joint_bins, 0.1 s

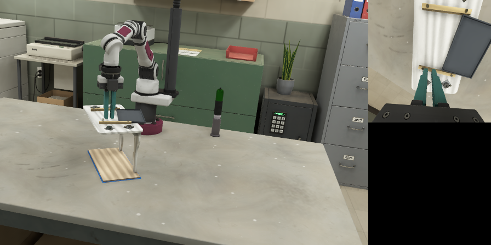R joints -1 42 59 -28 94 -62, 506 4 223, 0 -1 -100, -57 82 -1, 9. Camera 1778 473 669, -94 -15 -32, -19 98 9

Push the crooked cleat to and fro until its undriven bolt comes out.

128 124 135 130 124 129 157
